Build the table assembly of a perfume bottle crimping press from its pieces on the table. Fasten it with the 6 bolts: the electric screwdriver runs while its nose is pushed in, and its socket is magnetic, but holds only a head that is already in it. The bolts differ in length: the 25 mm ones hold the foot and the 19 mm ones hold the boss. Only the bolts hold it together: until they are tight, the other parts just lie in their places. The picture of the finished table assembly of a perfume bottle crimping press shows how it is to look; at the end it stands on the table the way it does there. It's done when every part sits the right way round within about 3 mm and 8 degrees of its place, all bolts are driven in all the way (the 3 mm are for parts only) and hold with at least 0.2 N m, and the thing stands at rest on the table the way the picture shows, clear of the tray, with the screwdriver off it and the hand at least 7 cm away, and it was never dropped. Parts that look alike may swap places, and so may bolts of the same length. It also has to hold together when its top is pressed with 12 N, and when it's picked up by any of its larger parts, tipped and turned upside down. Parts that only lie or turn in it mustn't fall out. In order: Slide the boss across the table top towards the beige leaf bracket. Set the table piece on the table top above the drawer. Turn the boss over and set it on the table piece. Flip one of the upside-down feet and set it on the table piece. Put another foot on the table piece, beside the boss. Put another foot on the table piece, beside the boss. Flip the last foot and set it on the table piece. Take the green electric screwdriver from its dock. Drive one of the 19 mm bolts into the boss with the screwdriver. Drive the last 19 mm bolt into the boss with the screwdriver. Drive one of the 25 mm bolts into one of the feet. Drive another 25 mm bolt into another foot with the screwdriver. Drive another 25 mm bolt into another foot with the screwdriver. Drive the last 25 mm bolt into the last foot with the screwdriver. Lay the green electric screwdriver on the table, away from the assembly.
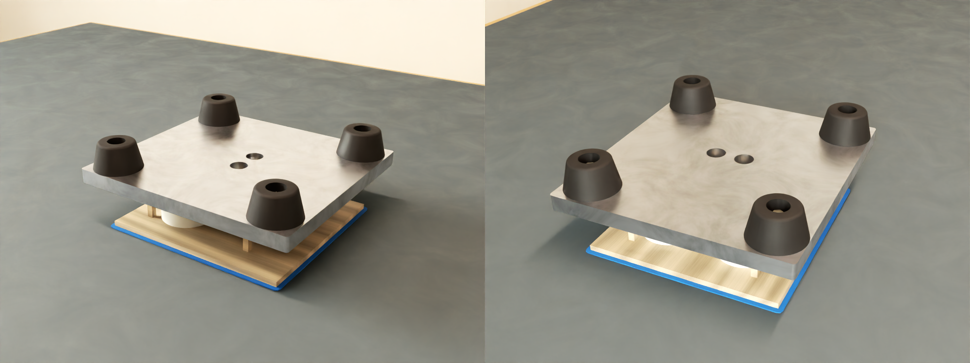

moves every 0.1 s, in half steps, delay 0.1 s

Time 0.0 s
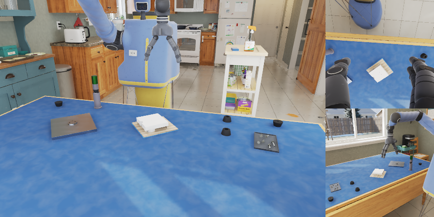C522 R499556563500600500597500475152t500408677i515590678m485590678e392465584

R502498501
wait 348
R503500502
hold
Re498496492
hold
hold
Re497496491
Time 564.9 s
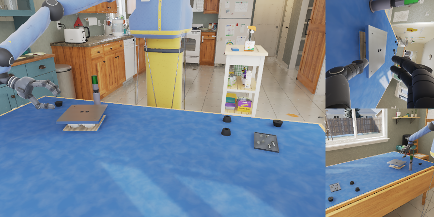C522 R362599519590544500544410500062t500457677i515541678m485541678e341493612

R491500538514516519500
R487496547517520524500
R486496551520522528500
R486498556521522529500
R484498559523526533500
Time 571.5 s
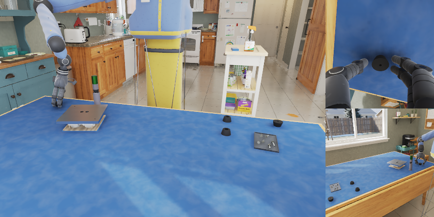C522 R338626581473596495515500401062t500457677i515541678m485541678e305488660

Rt500512500i500488500m500488500
Rt500513500i500488500m500488500
Rt500513500i500488500m500487500
Rt500506500i500489500m500494500
Rt500507498i500495499m500493498
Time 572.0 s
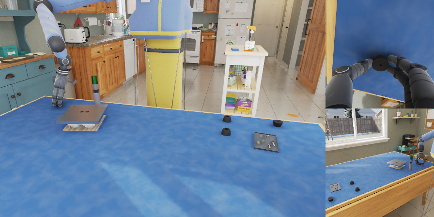C522 R339626581473596495516500401036t500471678i515529679m485529679e305488660

Rt500519492i500489496m500484494
Rt500530486i500481492m500475490
R502498501t500530486i500479492m500474490
Rt500530487i500477492m500472490
hold
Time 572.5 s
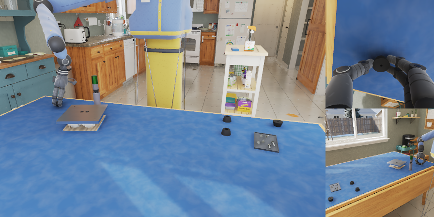C522 R338626581473596496516500401031t500474676i515527677m485528678e305488660

hold
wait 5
R502496501501500491500
R499492502504500481500e489488524
R494490501505500472500
R497488498504500466500
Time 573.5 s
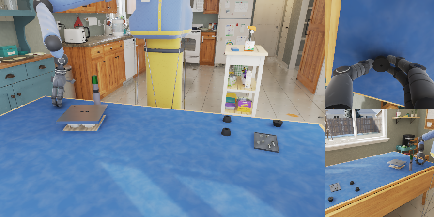C522 R338625581485599498516500401031t500474676i515527677m485528678e303486664

R496488499504500462500
R496488499504500462500
R494490501504500462500
R494490498503498461500
R494494501500498461500
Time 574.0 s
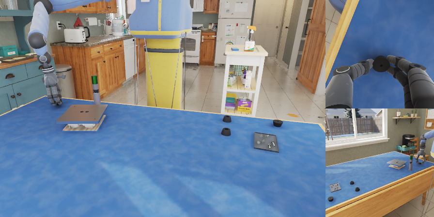C522 R338623581519598502516499401031t500474676i515527677m485528678e300485672

R496496502497498462500e496508512
R495498504496498461500
R494496501496498461500
R494498501496498461500
R494500501497498462500
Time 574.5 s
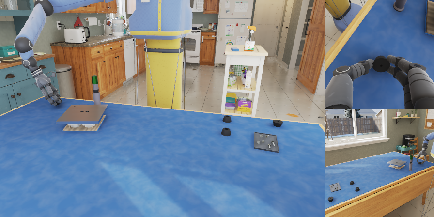C522 R337623581552586501517491402031t500474676i515527677m485528678e300489674

R496502502497498462500
R499504502497496462500
R501506503497494462500
R499510502498494464500
R500510500498494464500m500472490
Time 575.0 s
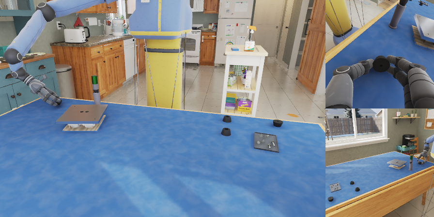C522 R336625581578563502516483403031t500474676i515527677m485528678e307498662

R502506501497494466500e575536374
R501502498498496472500
R501502498500496478500
R504506501501496484500
R505506503501496484500t500525490i500481494m500476492
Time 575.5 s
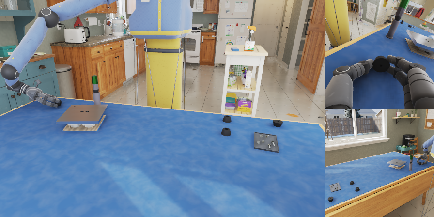C522 R335626580591542504515477404030t500474676i515527677m485527678e322505639

R504504505502496489500t500511497i500492498m500490497
Rt500499500i500501500m500501500
Rt500498500i500502500m500502500
Rt500497500i500503500m500503500
Rt500497500i500503500m500503500
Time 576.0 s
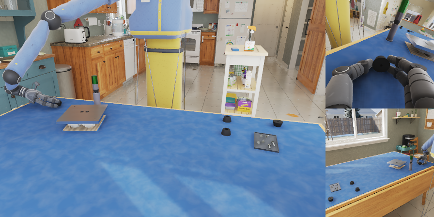C522 R336627580593537506515477404036t500472676i515530678m485530678e326507635

Rt500493500i500506500m500506500
Rt500491501i500506500m500504500
Rt500489501i500503500
Rt500490502
Rt500489502m500501500
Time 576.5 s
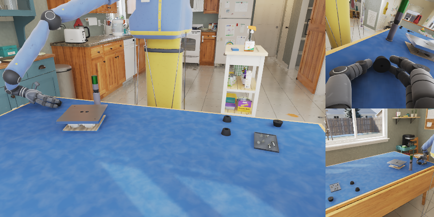C522 R336627580593537506515478404046t500467675i515536678m485535678e326507635

R504500505499502509500t500489502
R505498506500504517500t500488501i500501500m500502500
R506500509501504523500t500488501
R506500512502504526500e451488568
R506498512501504527500t500487502i500502501m500502500
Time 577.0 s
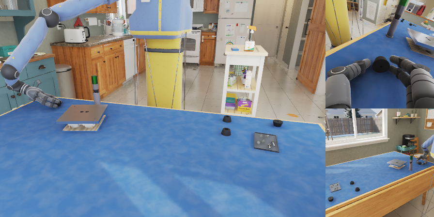C522 R336626580587550503515481403049t500465675i515536678m485536678e317503645

R505494511500504532500t500486502i500502500
R504492508501504534500t500485502
R504492505501506537500t500486502
R505492503500506539500
R505492503501504537500
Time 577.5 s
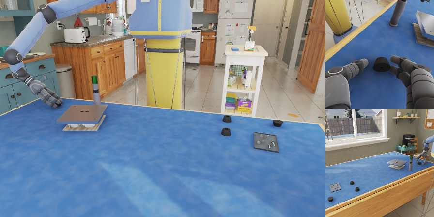C522 R337625581567574501516487402061t500454677i515538678m485538678e304497669

R508492503501504537500t500496501
R507492500501504537500t500500501
R506492502501504537500t500503500
R507492500501502537500t500508499e494480501
R507492500499502536500t500508499
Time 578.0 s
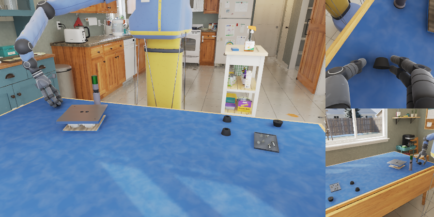C522 R337625581539592501516494401062t500454678i515538678m485538678e300491676

R510492500499502536500t500507499
R511494502498502535500
R509496501497500537500
R508498503497500537500
R511498502497500537500
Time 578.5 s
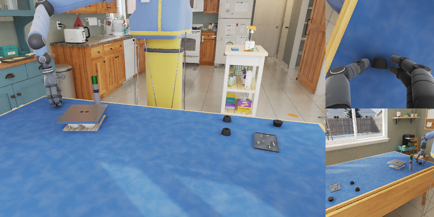C522 R338625581507600498516497401055t500460677i515538678m485538678e300489674

R511498502497502537500
R509498501498502535500e515504457
R507498500497500532500
R507498500499500526500
R506498502500500517500
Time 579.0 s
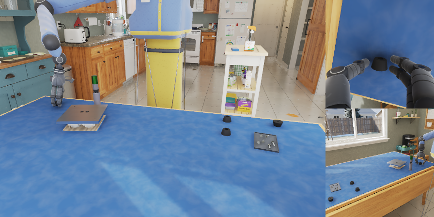C522 R338625581478598496516499401055t500460677i515538678m485538678e304491665

R504496501500500510500
hold
R503498502
Rt500505500i500495500m500495500
Rt500512500i500488500m500488500
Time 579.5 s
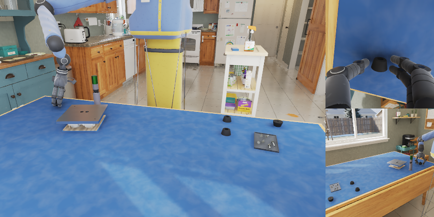C522 R339625581474597496516500401054t500461677i515537678m485537678e305491663

Rt500512500m500488500
Rt500512500i500488500m500487500
Rt500499499i500489500m500500499
Rt500513496i500493498m500489496
Rt500525490i500487494m500480492
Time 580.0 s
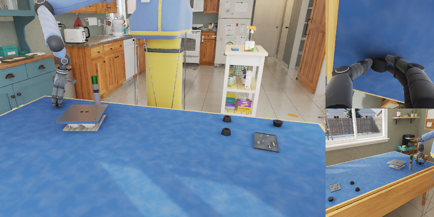C522 R339625581474597496516500401036t500468677i515524678m485529678e305491663

Rt500534486i500482492m500474491
Rm500473490
Ri500488496m500468489
Rt500525489i500491497m500463487
Rt500524490
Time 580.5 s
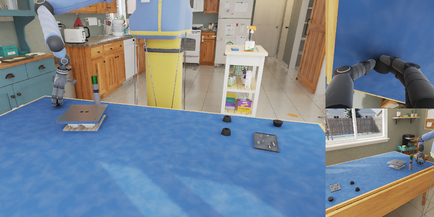C522 R339625581474597496516500401022t500478674i515510672m485534679e305491663

hold
hold
hold
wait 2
R502496501501500496500
R500494500502500487500m500463486
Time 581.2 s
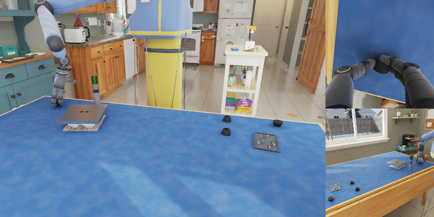C522 R339625581475597496516500401022t500477675i515509673m485533679e304491663

R497492501503500478500
R496490499504500469500
R494490501505500465500t500524490
R494490501506500463500
R494492501504500462500
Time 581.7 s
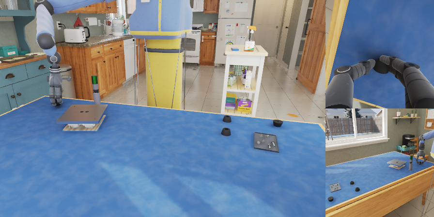C522 R338624581499600500516500401022t500477675i515509673m485533679e301489671

R496494499502500462500
R494496501500498461500
R494496501497498462500
R495498504497498462500e501508506
R496498502497498462500m500462486
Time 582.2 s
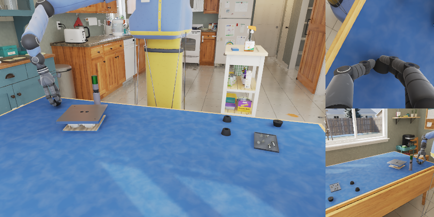C522 R337623581533595502517496402021t500477675i515509672m485533679e300490676

R496498499497498462500
R496500502497498462500
R498500503496498463500
R499502502496498463500
R499504502497496462500
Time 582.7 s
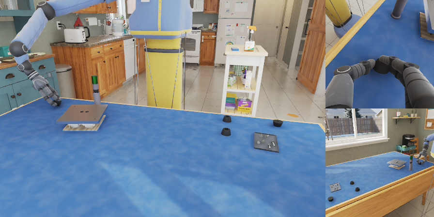C522 R337623581563578501516487402021t500477675i515508672m485533679e303496672

R498506503499494463500
R499506502498494464500e552532397
R502506501497494469500
R502504501499494473500
R504506501499496477500e574522386
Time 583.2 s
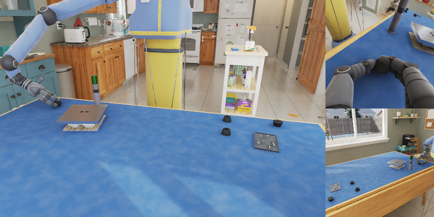C522 R336625581585553502515480403021t500477675i515508672m485533679e315504649

R503504499498496482500t500523491
R502506504501496484500
R503508502502496487500t500521492i500496498m500469489
R506506502501496491500t500510497i500498499m500484496
R508504503502496497500t500500499i500501500m500501500
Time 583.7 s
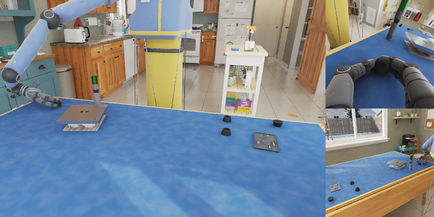C522 R335626580592538504514476404021t500477675i515508672m485533679e326508635

Rt500499500i500502501m500502500
Rt500498500i500504501m500503500
Rt500497500i500505501m500503500
Rt500489500i500521504m500508499
Rt500487501i500529505m500507499
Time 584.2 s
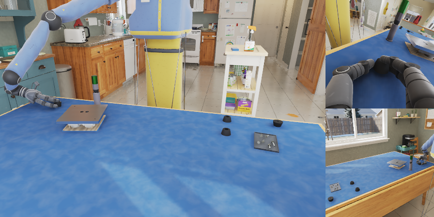C522 R335627580593537506515477404028t500473675i515511672m485537679e327508634

Rt500491501i500532505m500502499
Rt500494502i500527504m500497500
Rt500492502i500513502m500496500
R505498506500502507500t500491502i500498501
R507494507500504517500t500489501i500494500m500501500
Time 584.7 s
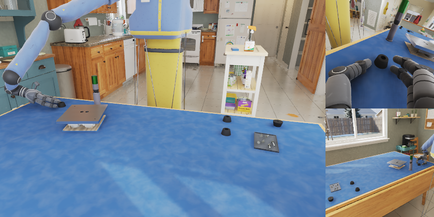C522 R336626580593537506515477404055t500466676i515547678m485539678e326507634

R509494508501504523500t500488501i500494500m500501500e461484546
R508490510501504523500t500489501
R508488510502504521500t500490501
R506484509502504526500t500491501i500501500m500502500e448486590
R507480505500504532500t500500499i500502500m500503500
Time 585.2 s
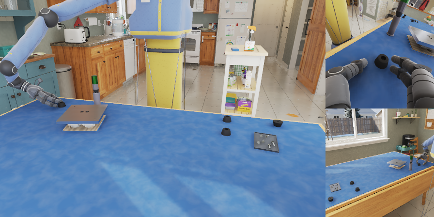C522 R336625581584554503516481403065t500452677i515540678m485540678e312503656

R503476502499506536500t500504500
R506478499499506536500
R506480499499504536500t500503500
R507484500499504536500
R507486500499504536500
